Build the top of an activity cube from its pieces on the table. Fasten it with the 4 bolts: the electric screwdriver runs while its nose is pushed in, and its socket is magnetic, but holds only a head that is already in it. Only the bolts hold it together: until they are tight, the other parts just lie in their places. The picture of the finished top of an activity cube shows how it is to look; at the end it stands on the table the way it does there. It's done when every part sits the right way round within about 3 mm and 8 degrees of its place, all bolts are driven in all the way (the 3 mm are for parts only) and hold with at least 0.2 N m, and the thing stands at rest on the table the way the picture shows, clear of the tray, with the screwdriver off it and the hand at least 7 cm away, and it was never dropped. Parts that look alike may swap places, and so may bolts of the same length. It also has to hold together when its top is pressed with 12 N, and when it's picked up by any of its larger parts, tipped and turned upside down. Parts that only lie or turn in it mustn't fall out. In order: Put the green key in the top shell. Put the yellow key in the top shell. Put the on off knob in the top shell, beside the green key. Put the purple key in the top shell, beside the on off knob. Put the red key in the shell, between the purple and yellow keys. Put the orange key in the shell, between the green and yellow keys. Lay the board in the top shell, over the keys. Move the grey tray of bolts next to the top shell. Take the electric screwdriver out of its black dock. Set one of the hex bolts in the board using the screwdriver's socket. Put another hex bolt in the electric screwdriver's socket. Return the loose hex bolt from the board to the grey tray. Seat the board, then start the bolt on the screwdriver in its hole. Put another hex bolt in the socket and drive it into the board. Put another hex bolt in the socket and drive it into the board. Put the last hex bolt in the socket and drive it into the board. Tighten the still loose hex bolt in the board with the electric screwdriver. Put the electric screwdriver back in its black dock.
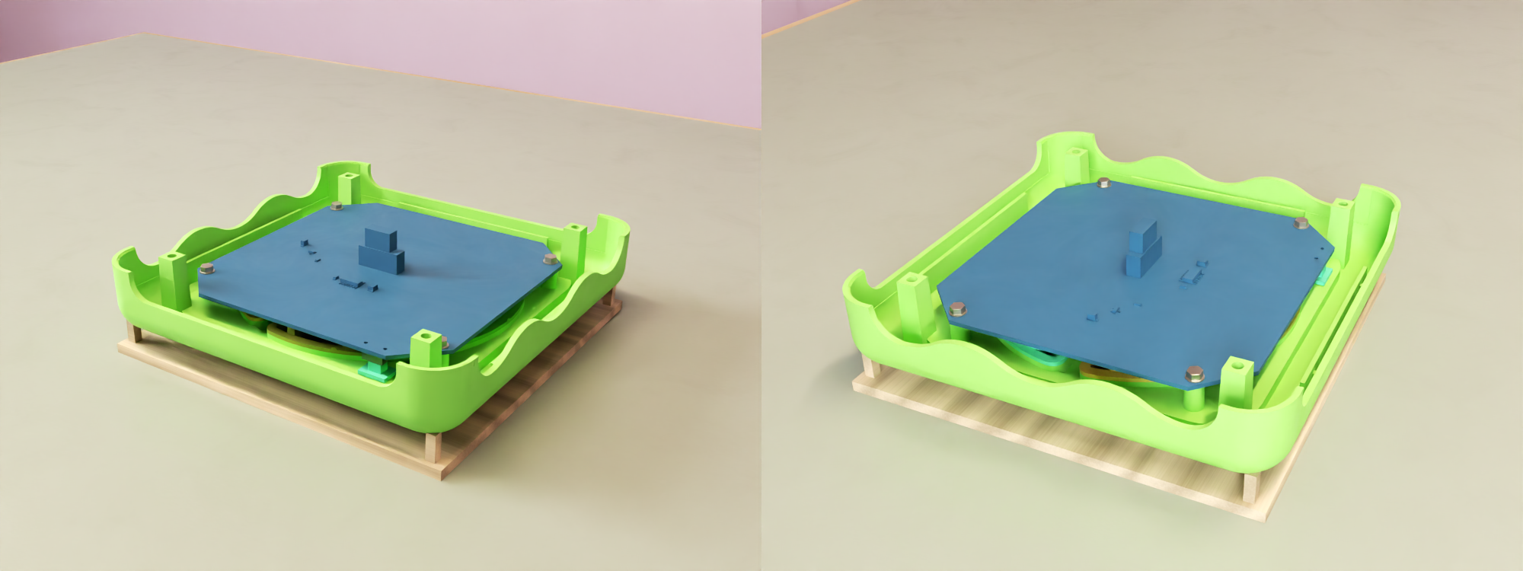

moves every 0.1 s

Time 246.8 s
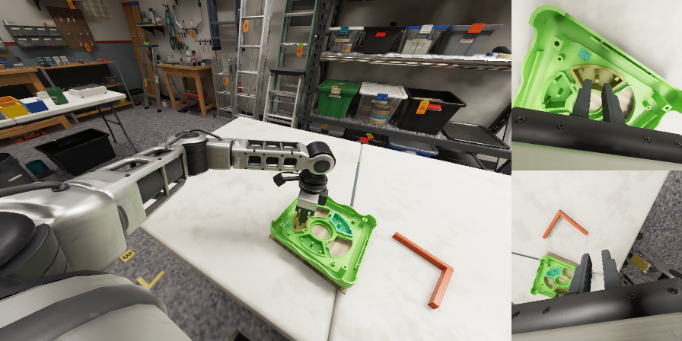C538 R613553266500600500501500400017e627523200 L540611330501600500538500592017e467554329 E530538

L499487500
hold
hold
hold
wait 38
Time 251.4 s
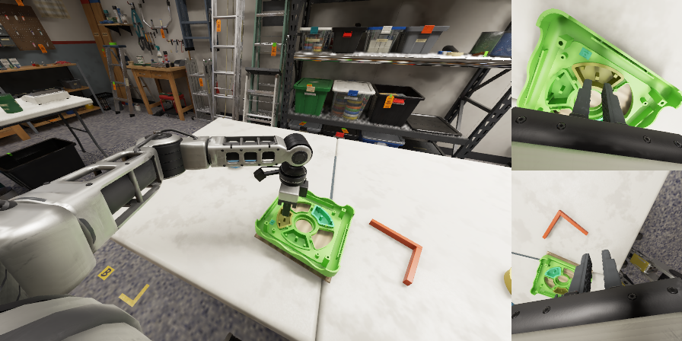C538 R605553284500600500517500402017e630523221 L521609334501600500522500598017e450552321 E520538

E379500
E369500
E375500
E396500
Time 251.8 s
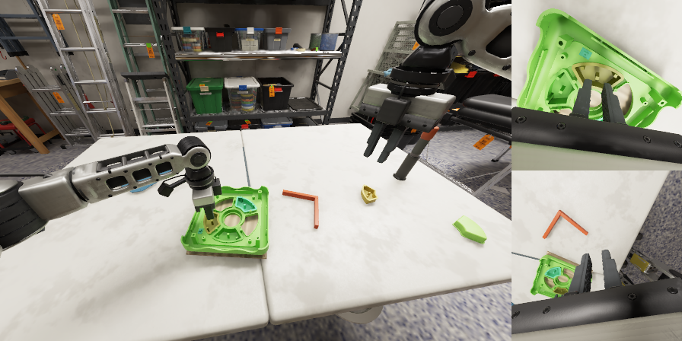C538 R560553328500600500566500425017e615523287 L463609328501600500468500595017e409552279 E489538

E428500
hold
hold
hold
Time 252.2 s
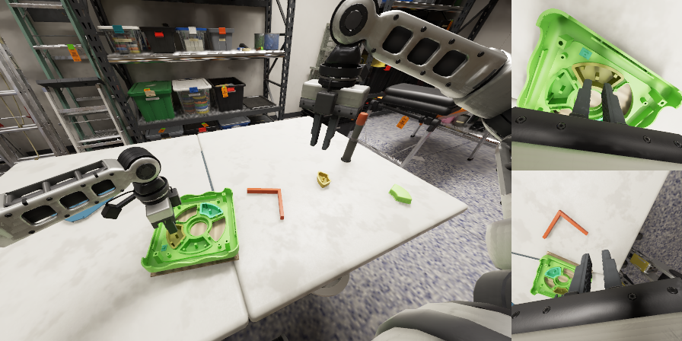C538 R541553336500600500579500439017e602523307 L445609318501600500451500587017e401552261 E478538

hold
hold
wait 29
R505505505500503500500 L498493498
R511513512500508500500 L494482495
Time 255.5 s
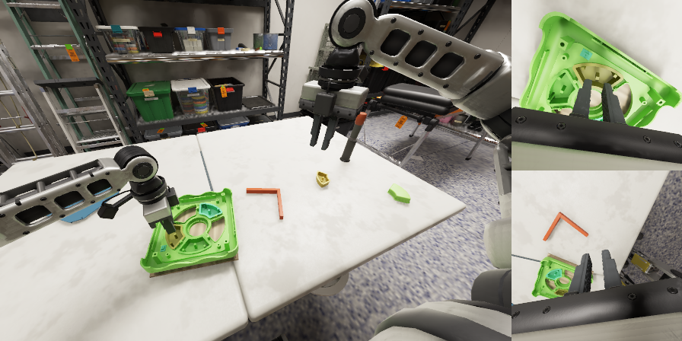C538 R542555338500600500577500436017e602523307 L444606317501600500451500587017e401551260 E478538

R517522521500513500500 L485473488
R521529527500517500500 L476468480500499500500
R524532531500519500500 L471465475
R525532532500519500500 L470464474499499500500
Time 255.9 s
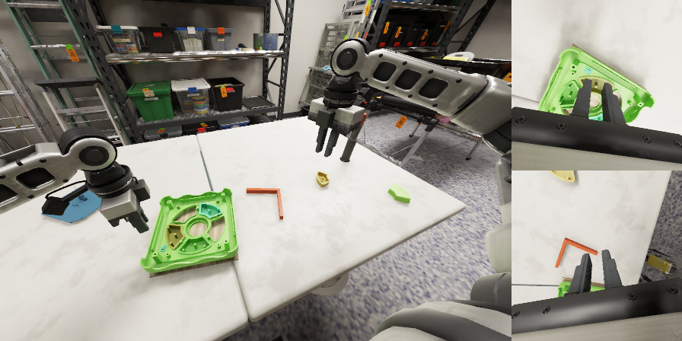C538 R551567350500600500558500419017e605528305 L434592308501600501450500586017e392545252 E478538

R526532532500519500500 L470465474499499500500
R527533532501520500500 L470465473
R526533532501520500500 L470464473499499501500
R526533531500520499500 L471464473
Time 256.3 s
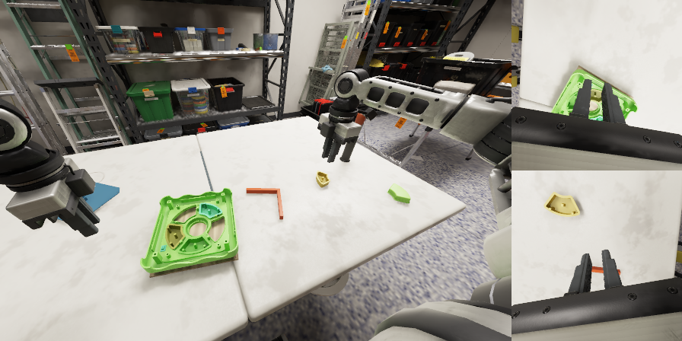C538 R563582364500600500531500405017e605532306 L421576297500600500448500586017e384539239 E478538

R525534532500520499500 L471465474500499500500e488481469
R525534532501520500500 L470465474500499500500e490477467
R525532531501519500500e487509511 L471466475499499500500e493478469
R524532530501518500500 L472466476499499500500e495482472
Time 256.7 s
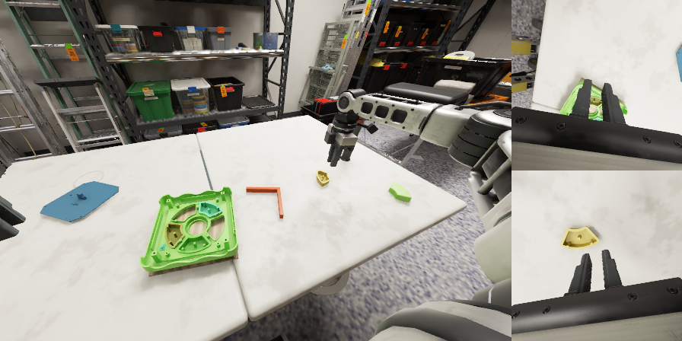C538 R574595378500600499502499400017e600535310 L408560285500600500447500585017e379529225 E478538

R518524527502516500500 L476470480
R513519519501512500500 L482480484500499500500e498491484
R507511512501507500500e489508506 L490489491
hold
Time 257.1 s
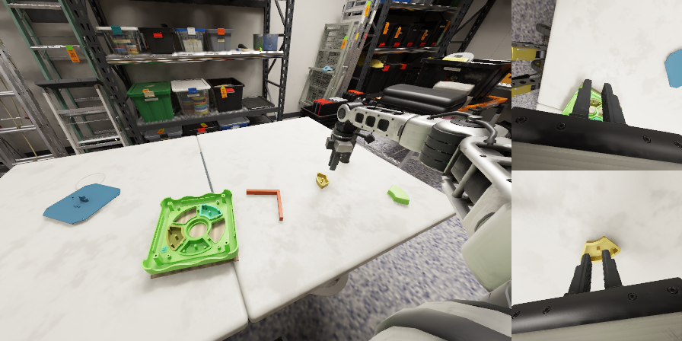C538 R579606385500600500486500401017e593541315 L401555279500600501446500584017e378528217 E478538

hold
hold
hold
hold
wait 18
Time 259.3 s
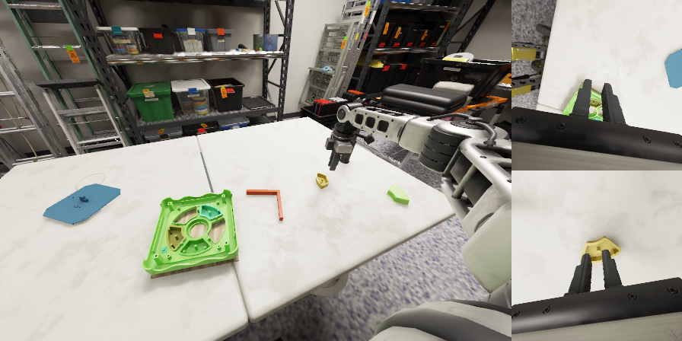C538 R579606385500600500487500401017e593541314 L401555279500600500446500584017e378527217 E478538

R499504500500499500500
R496512501500498500500
R492521502500497500500
R489527502500495500500
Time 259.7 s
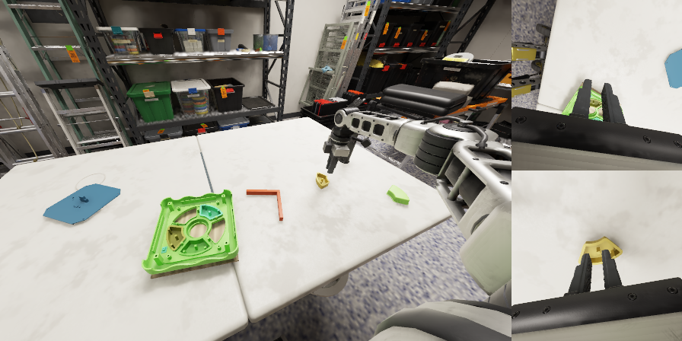C538 R577611385500600500489500401017e591544315 L401555279500600500446500584017e378527217 E478538

R490529501500495500500
R493525501
R497519501
R499514500
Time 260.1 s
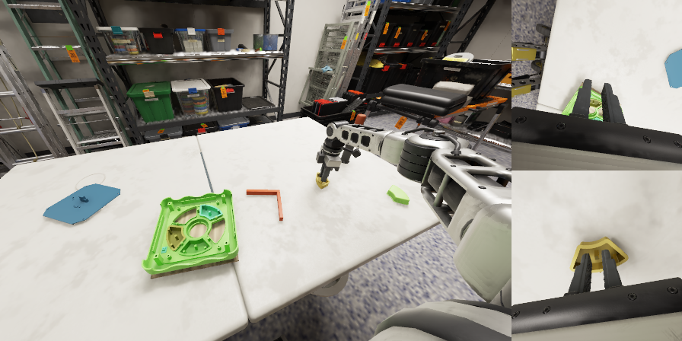C538 R574621386500600500494500400017e586549317 L401555279500600500446500584017e378527217 E478538

R500511499
R500505500
hold
hold
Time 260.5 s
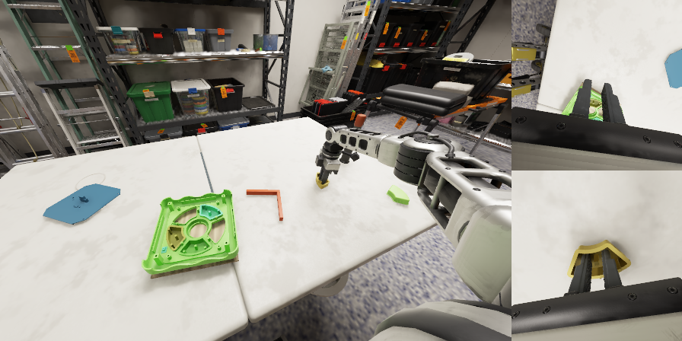C538 R574624386500600500494500400017e586550317 L401555279500600500446500584017e378527217 E478538

R500500500500500500483
hold
hold
hold
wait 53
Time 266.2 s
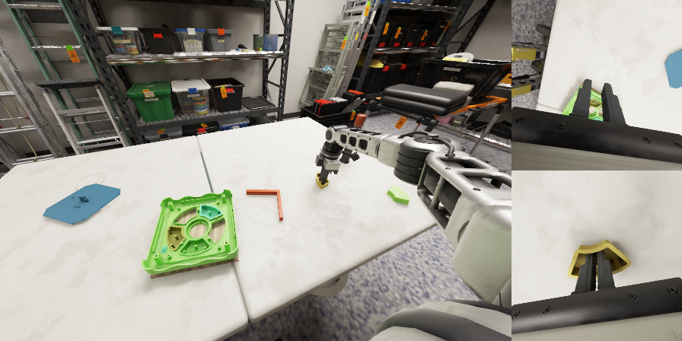C538 R574624386500600500494500400005e586550317 L401555279500600500446500584017e378527217 E478538

R500497500
R500487500
R500474500500497500500
R499461500500490500500
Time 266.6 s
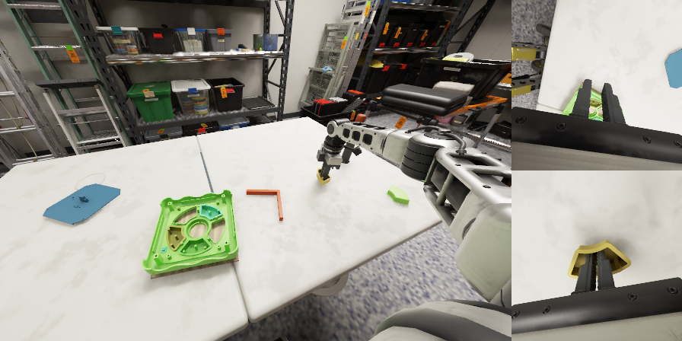C538 R574616385500600500498500400005e588547316 L401555279500600500446500584017e378527217 E478538

R498456499500483500500e510479498
R493464497500476500500
R486477495499470500500
R480489493499468500500
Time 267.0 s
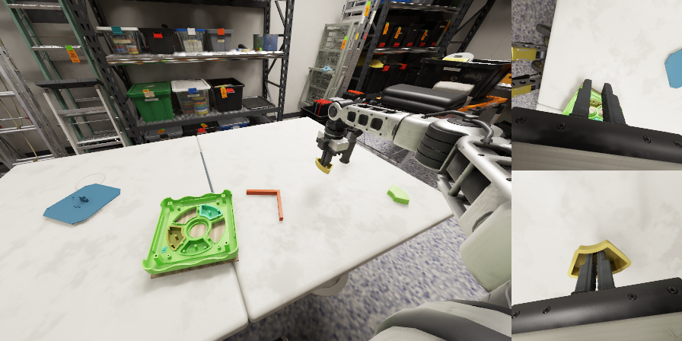C538 R570602384500600500536500407005e591541315 L401555279500600500446500584017e378527217 E478538

R475497491500469500500
R473500490500469500500
R473500490500469500500e498497501
R473500490500468500500
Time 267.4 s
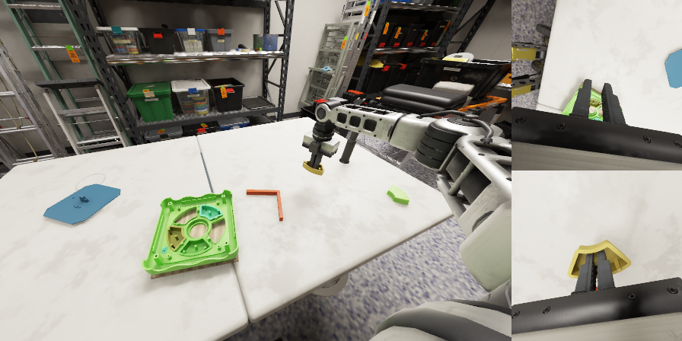C538 R558603380500600501575500434005e591541315 L401555279500600500446500584017e378528217 E478538

R473500490500468500500
R473501489499469500500
R474501489499469500500
R474501490500469500500
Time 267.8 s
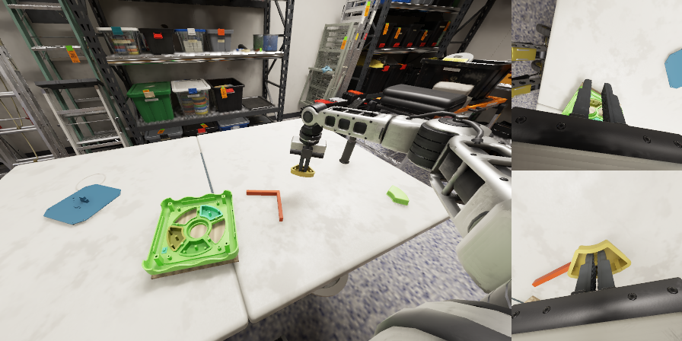C538 R546603375500600500597500477005e589541317 L401556279500600500446500584017e378528216 E478538

R473500490500469500500
R473500490500469500500e491497505
R473500490500468500500
R473499490500469500500
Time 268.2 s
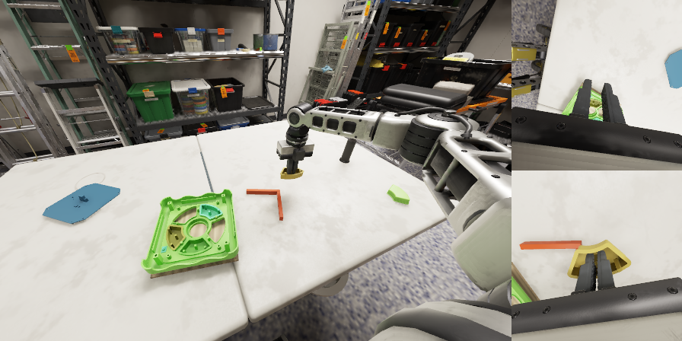C538 R534602371500600500597500525005e585540319 L401555279500600500446500584017e378527217 E478538

R473499490500469500500
R475500490500469500500
R474500489500468500500
R474500489500468500500
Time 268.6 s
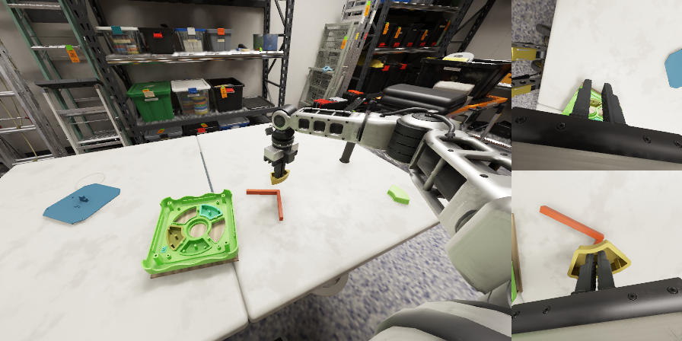C538 R523602366500600500574500568005e580540321 L401555279500600500446500584017e378527217 E478538

R473500490500469500500e484497505
R473500491500469500500 Le500499500
R473500490500469500500e483499505
R474500490499469500500
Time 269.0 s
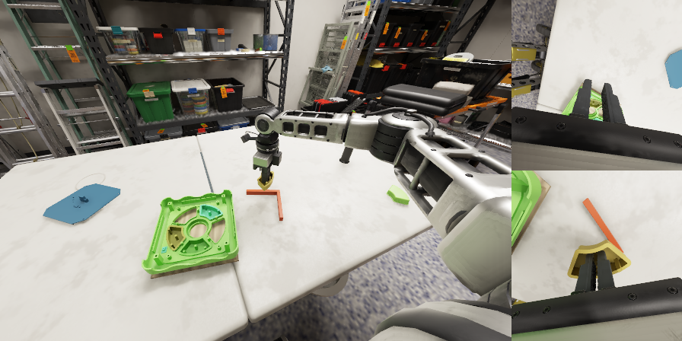C538 R511603361500600500534500594005e573541323 L401555279500600500446500584017e378528216 E478538

R474498491500468500500 L500498500
R475501490500468500500
R474501490500469500500
R474500490500469500500
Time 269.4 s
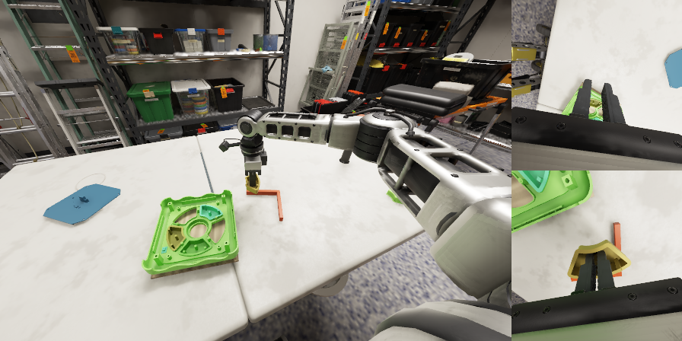C538 R499603357500600500486500599005e564541324 L401555279500600500446500584017e378527217 E478538

R473500489500468500500e480498502
R473500489500468500500
R473499490500469501500
R473499490500469501500
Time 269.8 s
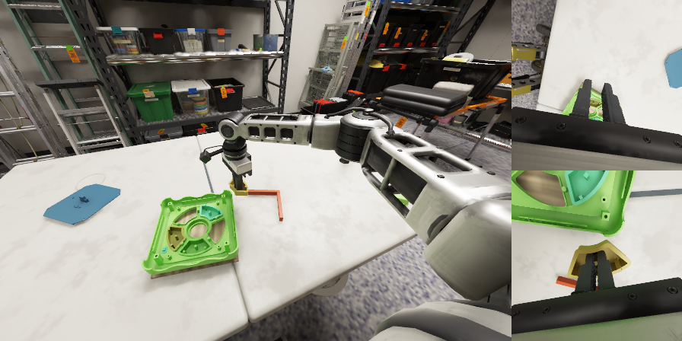C538 R487603352500600500442500581005e555541325 L401555279500600500446500584017e378527217 E478538

R474499491500468500500
R474500491500468500500
R473501490501469500500e476498498
R473500489501469500500
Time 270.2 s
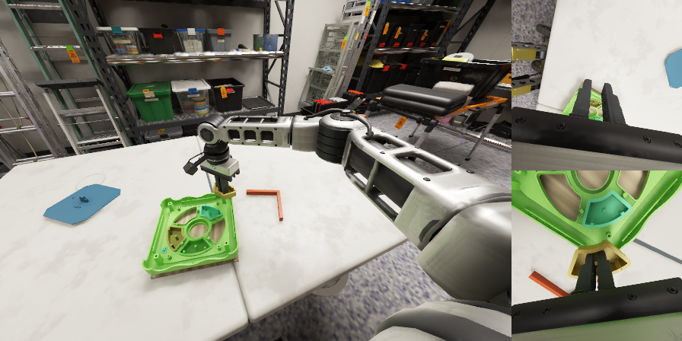C538 R476603348500600500410500544005e545541324 L401555279500600500446500584017e378527217 E478538

R473499489500468500500
R473500490500468500500
R473501490500469500500
R473501490500469500500
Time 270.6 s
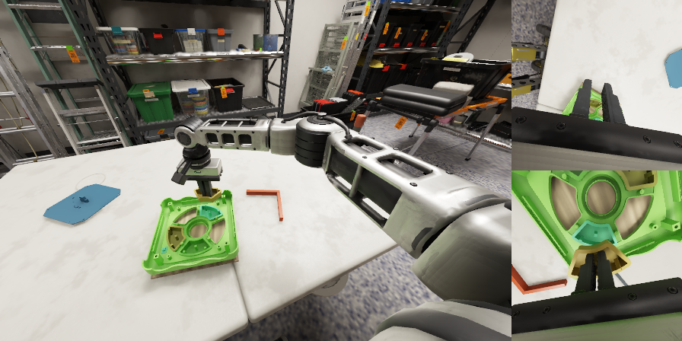C538 R464603343501600500400501498005e534542322 L401555279500600500446500584017e378527217 E478538

R474500490500468501500
R474500490500468501500
R474500490500469500500e473497489
R474501490500469500500
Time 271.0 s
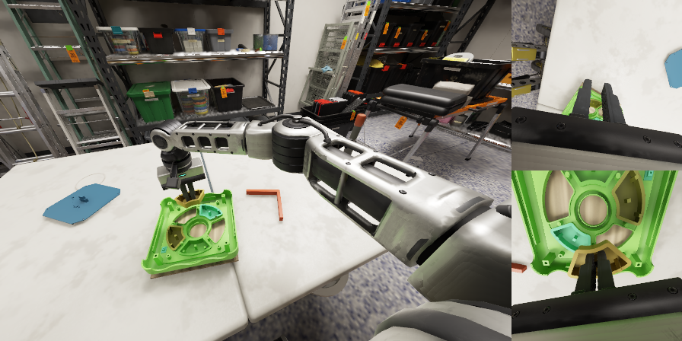C538 R452602338500600500413500451005e522541317 L401554279500600500446500584017e378527217 E478538

R477503491501470500500
R485514494500476500500
R494524498500484501500
R499525500500493501500
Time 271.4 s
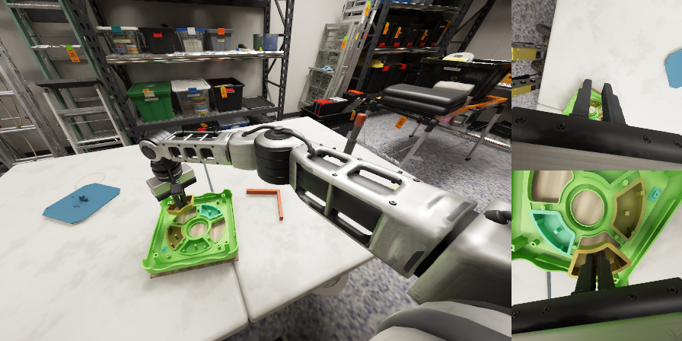C538 R447609336500600500432500427005e514544313 L401554279500600500446500584017e378527217 E478538

R500519500
R500510499
R500503500
hold
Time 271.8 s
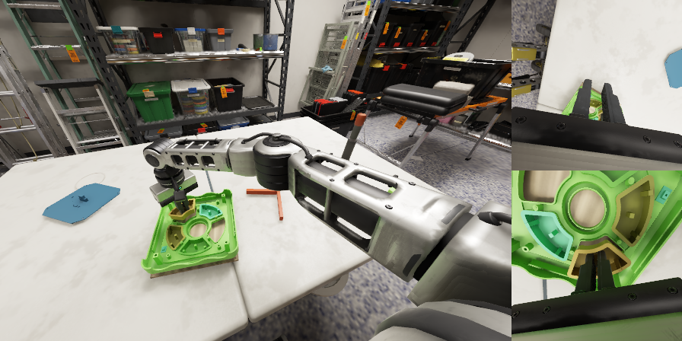C538 R447613336500600500432500427005e514547312 L401554279500600500446500584017e378527217 E478538

R500500500500499500500
hold
hold
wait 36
R500502500
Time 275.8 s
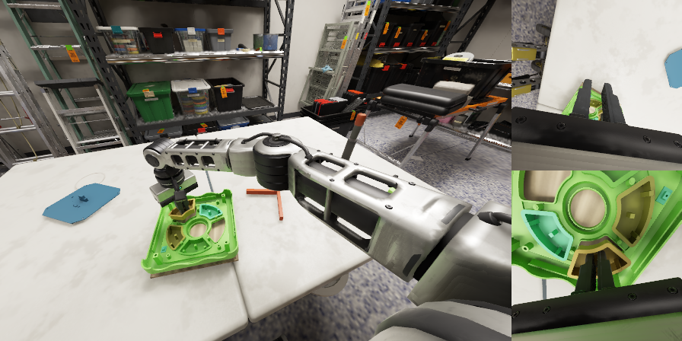C538 R447613336500600500433500426005e514547312 L401554279500600500446500584017e378527217 E478538

R500505500499501500500
R500506500
R500505499
R500505500
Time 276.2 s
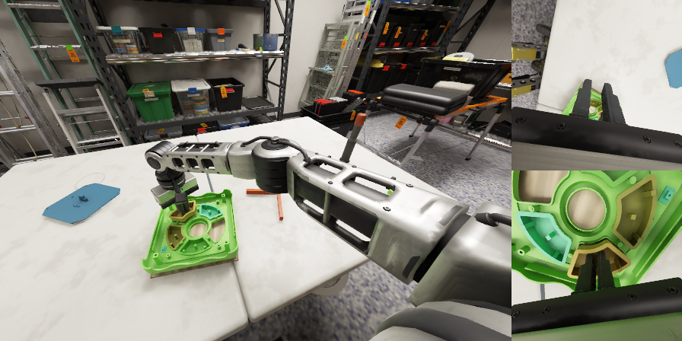C538 R447616336500600499432499427005e514549311 L401554279500600500446500584017e378527217 E478538

R500505500
R500505500
R500505500
R500505500
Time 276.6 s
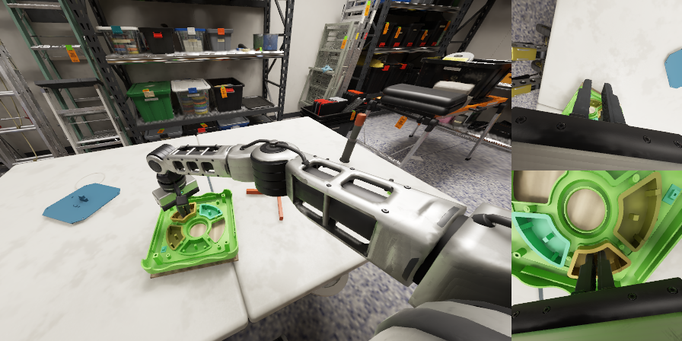C538 R447618336500600499432499427005e513550311 L401554279500600500446500584017e378527217 E478538

R500505500
R500505501
R500506501
R500506500
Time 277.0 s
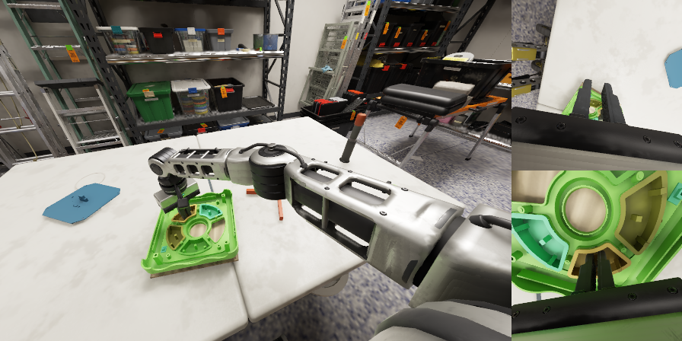C538 R447620336500600499432499427005e513551310 L401554279500600500446500584017e378527217 E478538

R500504500
R500502500
hold
hold
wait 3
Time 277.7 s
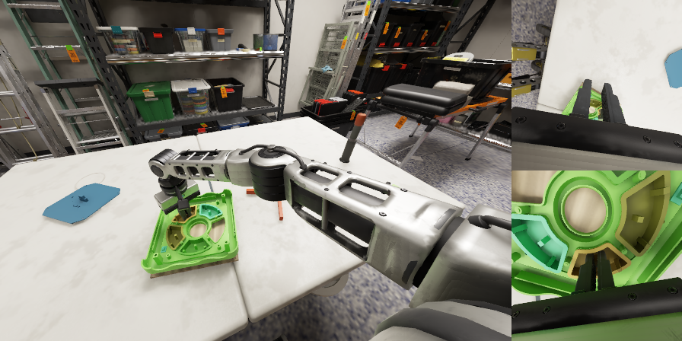C538 R447621336500600499432499427005e512552310 L401554279500600500446500584017e378527217 E478538

R500500500500500499514
R500500500500500499512
hold
hold
R500498500
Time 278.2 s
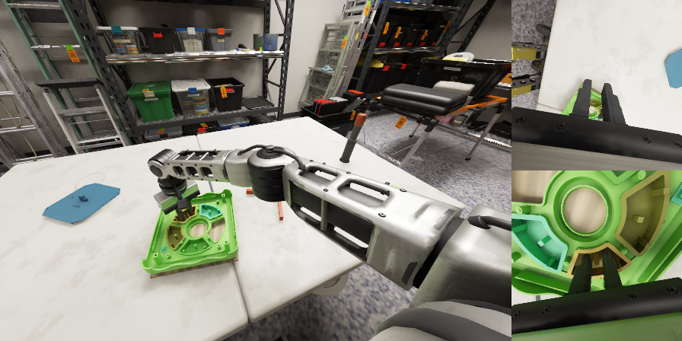C538 R447621336501600499432500427017e512552310 L401554279500600500446500584017e378527217 E478538

R500487500e503490504
R500477500
R500475500
R500479500
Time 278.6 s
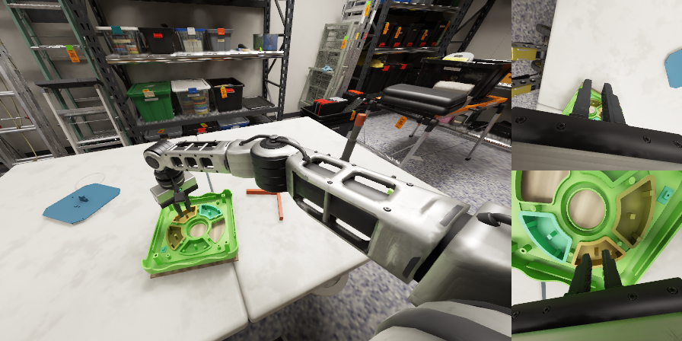C538 R447613336501600499432500427017e513547312 L401554279500600500446500584017e378527217 E478538

R500488501
R500496500
hold
hold
R500500500
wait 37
E496500
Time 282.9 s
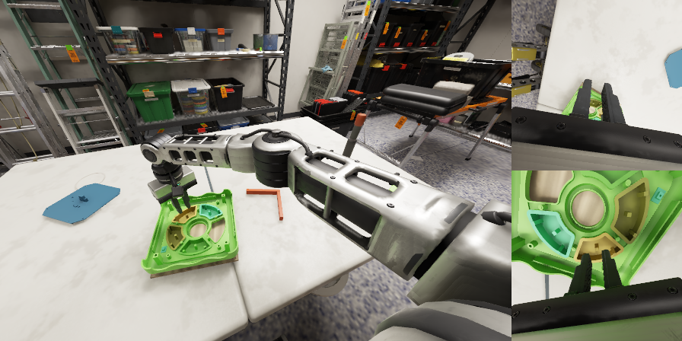C538 R447610336501600499432500427017e514545312 L401554279500600500446500584017e378527217 E478538

E479500
E455500
E438500
E442500
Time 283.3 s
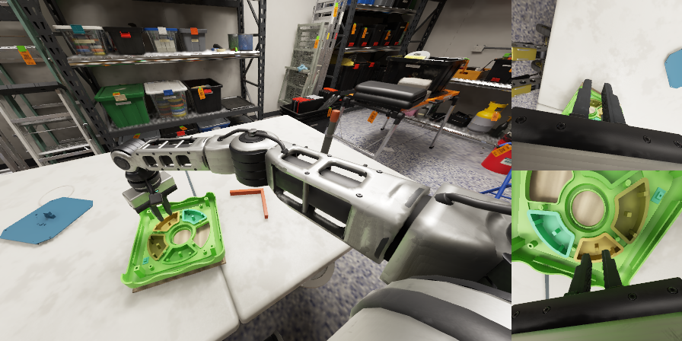C538 R431610326501600499444500417017e501545313 L395554263500600500434500575017e381527198 E469538

hold
hold
hold
hold
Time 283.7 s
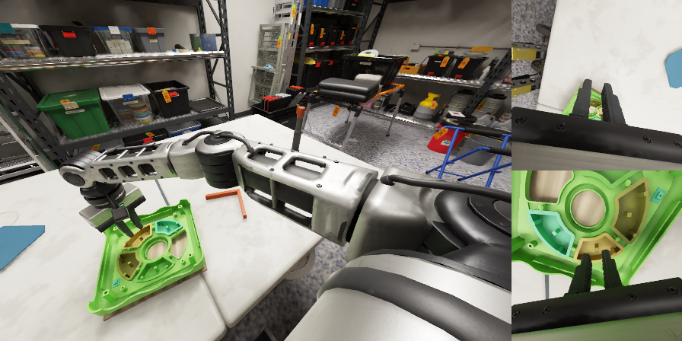C538 R419610316501600499455500411017e490545311 L391554249500600500425500566017e386527183 E462538

hold
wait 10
R501499500500501500540
R506493503500507500540
R513488507500513500540
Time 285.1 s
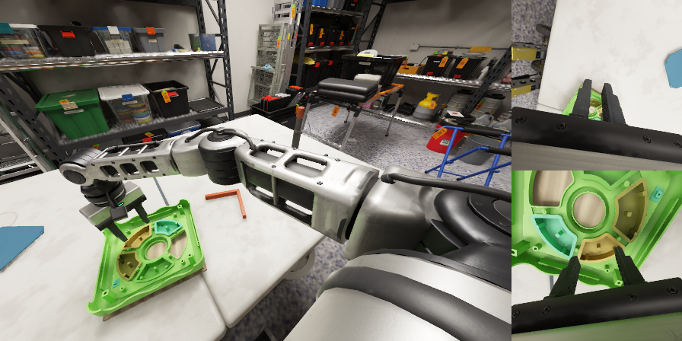C538 R421608317501600500449500414057e491545313 L391554249500600500425500566017e386527183 E462538

R527491514501520499500
R541497519501527499500e538494533
R547499523501530499500
R548500524501530499500
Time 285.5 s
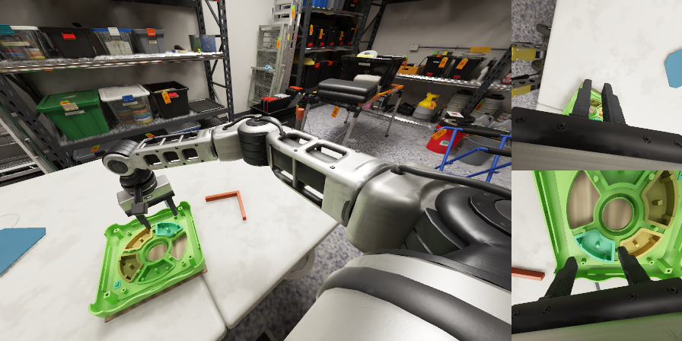C538 R438608326502600501419502441062e506544326 L391556249500600501425500566017e386528182 E462538

R548500523501530498500
R548499523501530498500e543496519
R548500523501531498500
R548500523501531498500 L500500500
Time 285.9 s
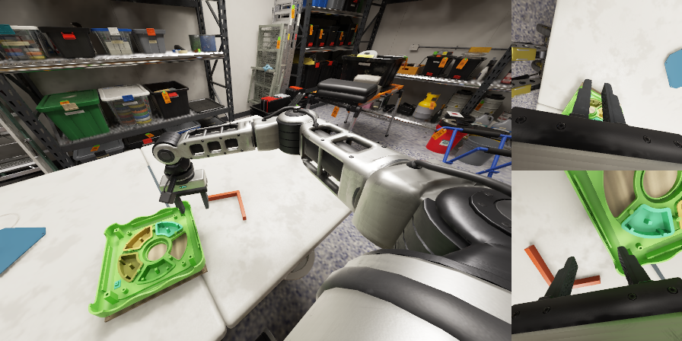C538 R459608336504600501401505484062e526543335 L391556249500600501425500566017e386528182 E462538

R547499523502530499500
R546498524502530499500e542495506
R547499523502530499500
R547500523502530499500
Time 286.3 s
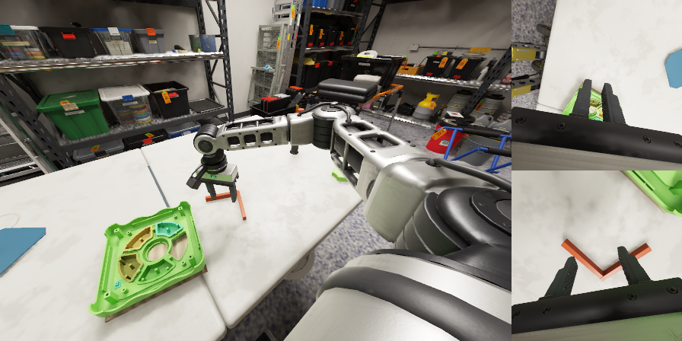C538 R480608346506600502405505530062e546542338 L391556249500600501425500566017e386528182 E462538

R547500523502530499500
R546499524503530499500
R546499524503530499500
R547499523503530499500
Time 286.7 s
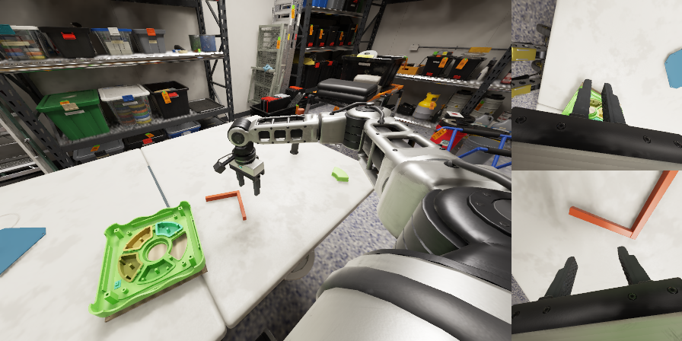C538 R501607357508600503429504570062e563542336 L391556249500600500425500566017e386528182 E462538

R547500523503530499500
R547500523503530499500
R548499523503530499500
R548499523503530500500
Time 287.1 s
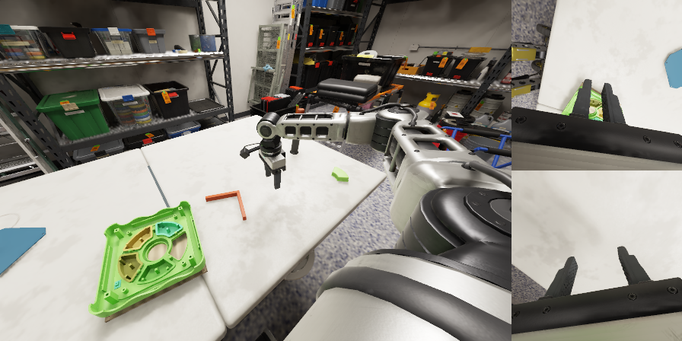C538 R522607367511599503468500595062e577541331 L391556249500600500425500566017e386528182 E462538

R548499523504529500500
R548499523504529499500
R547499523504530500500
R547499523504530500500
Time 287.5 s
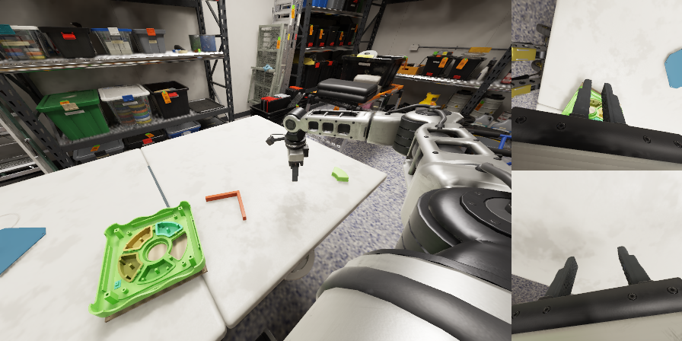C538 R543607378512599504513494599062e586540326 L391556249500600500425500566017e386528182 E462538

R547499523505530500500
R547499523505529500500
R548499523505529500500
R547499524505530500500
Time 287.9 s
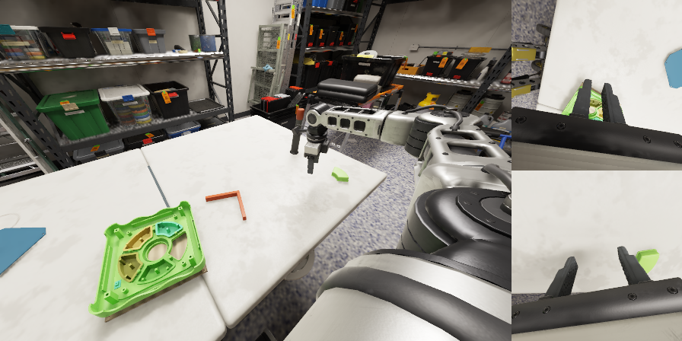C538 R564606388514599505556488582062e591540323 L391556249500600501425500566017e386528182 E462538

R548499524505530500500
R547499523505529500500
R545499523505528499500e492499506
R541499522505527499500
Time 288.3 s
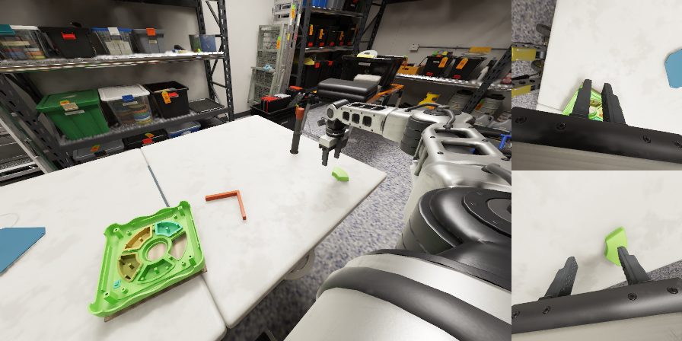C538 R584605398516599505586483549062e589539325 L391556249500600501425500566017e386527182 E462538

R533498518504522500500
R524500511503515500500
R512500506502507500500
R503500502501502499500
